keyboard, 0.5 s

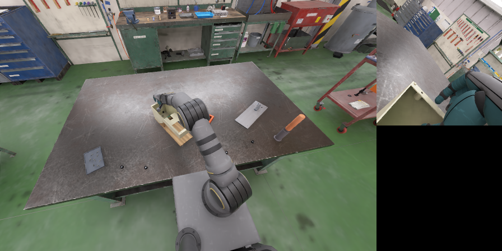R -209 602 633, -23 94 26, -62 -34 71, 22, tips 13 15 104, 13 63 106, 5 36 62. Base. Camera 1492, 0 81 59, 100 0 0

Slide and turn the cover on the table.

> f1 x5 thumb 0 5 1 index 0 -7 1
